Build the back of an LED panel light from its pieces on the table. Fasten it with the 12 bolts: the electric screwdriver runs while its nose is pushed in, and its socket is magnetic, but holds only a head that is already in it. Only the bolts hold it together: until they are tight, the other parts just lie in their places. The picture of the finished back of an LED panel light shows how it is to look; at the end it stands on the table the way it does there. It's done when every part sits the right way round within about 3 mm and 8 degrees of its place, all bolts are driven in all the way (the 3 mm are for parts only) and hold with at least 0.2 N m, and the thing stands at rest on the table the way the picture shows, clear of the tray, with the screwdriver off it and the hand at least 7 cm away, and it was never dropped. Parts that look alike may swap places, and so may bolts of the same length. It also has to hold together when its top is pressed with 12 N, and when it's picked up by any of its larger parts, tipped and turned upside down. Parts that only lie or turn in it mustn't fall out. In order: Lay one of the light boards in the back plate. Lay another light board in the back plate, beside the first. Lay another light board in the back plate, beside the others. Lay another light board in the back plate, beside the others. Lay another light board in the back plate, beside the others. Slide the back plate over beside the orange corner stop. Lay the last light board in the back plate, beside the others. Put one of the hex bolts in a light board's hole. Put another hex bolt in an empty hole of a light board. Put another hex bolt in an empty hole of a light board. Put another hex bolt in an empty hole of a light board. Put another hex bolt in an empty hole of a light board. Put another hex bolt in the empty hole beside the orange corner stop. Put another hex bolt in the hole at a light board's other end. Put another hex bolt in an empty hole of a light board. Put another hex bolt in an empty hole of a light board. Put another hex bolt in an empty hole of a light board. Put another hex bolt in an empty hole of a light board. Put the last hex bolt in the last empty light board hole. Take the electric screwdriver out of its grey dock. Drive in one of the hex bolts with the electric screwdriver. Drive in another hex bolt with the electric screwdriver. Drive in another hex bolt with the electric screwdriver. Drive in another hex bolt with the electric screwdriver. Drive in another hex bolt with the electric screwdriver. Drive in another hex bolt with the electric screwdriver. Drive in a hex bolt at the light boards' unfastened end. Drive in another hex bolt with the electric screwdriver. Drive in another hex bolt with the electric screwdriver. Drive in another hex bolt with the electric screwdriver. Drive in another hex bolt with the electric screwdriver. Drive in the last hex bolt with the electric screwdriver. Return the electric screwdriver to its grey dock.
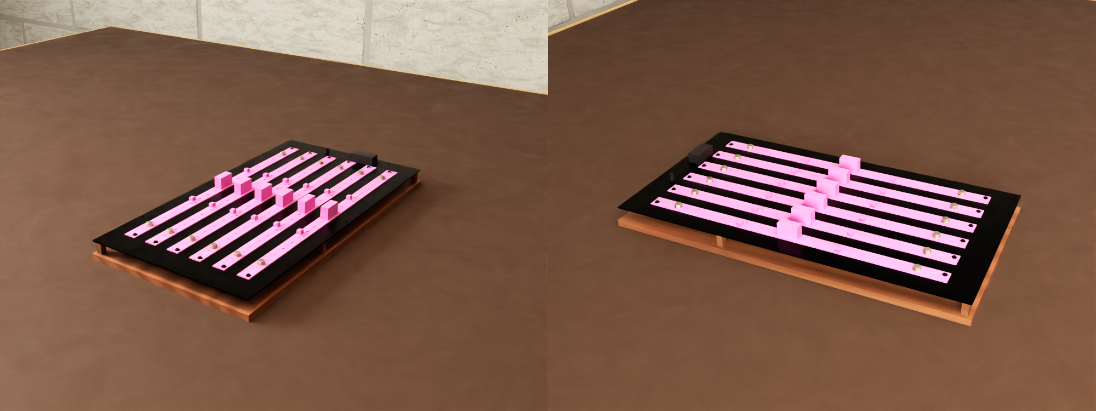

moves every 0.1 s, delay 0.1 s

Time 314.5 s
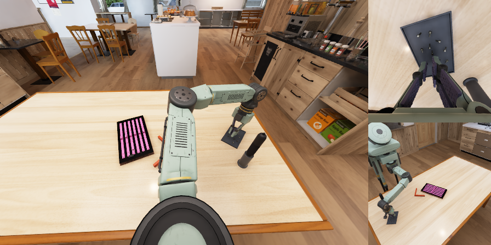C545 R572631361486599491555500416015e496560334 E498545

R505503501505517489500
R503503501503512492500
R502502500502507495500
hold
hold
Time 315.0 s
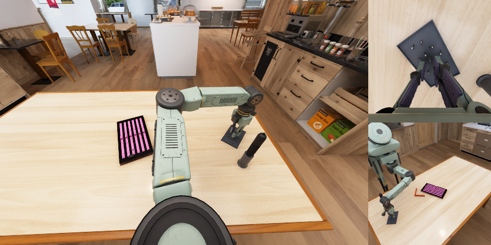C545 R574632362500600500533500406018e489562333 E498545

hold
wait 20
R500501500500500500492
R500502501499501500500
R501504501498502499500
R501505500499502499500
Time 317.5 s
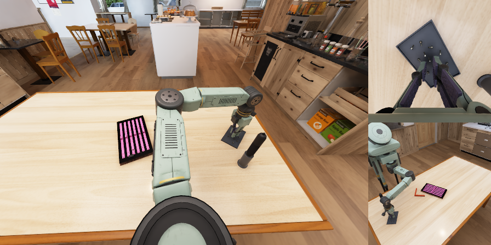C545 R574632362500600499533499406010e489563334 E498545

R501505500
R500504500
R500504500
R500504500
R501503500
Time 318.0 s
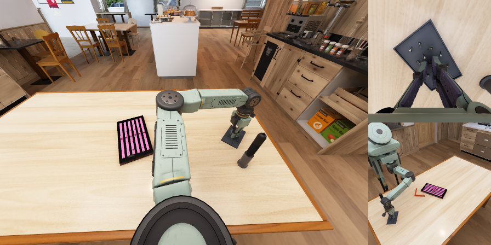C545 R574635362501600499531499405010e489564334 E498545

hold
R500501500
R500501500500500500496
hold
hold
hold
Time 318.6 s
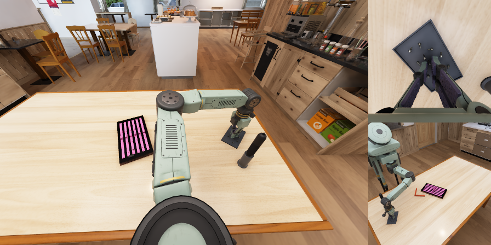C545 R575635362501600499531499405007e490564334 E498545

hold
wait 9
R500499500e500503500
R500497500
R496493499
R490488497500501500500
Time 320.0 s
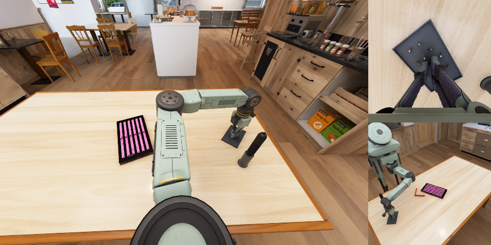C544 R574638366501600499531499405006e488567337 E498545

R480487494
R469488492500502500500
R460490489500503500500
R456491487499503501500
R454490486499503501500
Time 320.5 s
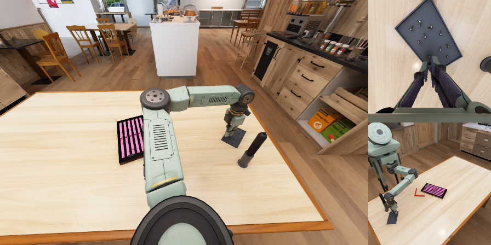C544 R559631361501600499528499404006e471563332 E498545

R454489486
R452489486500502500500
R452489485500503500500
R452491485499503501500
R453492487499503501500
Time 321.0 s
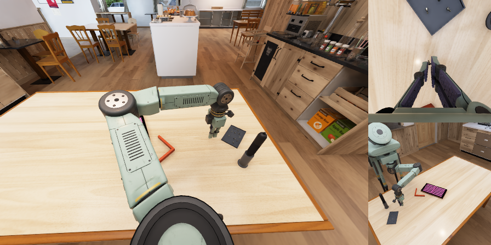C544 R534626353501600500523500403006e448559319 E498545

R453492487499503500500
R453491486500503500500
R452493485500503501500e466502463
R453495485499503501500
R453498485499502500500
